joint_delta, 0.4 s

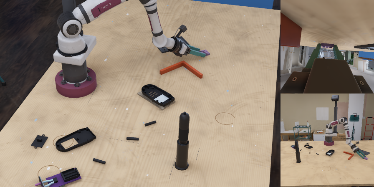R joints -37 63 103 10 -54 -165, 462 366 14, 66 57 -50, -66 75 0, 38. Camera 686 -1460 1160, -21 77 -60, 96 26 -1

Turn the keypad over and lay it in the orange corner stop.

R497484514515495522497
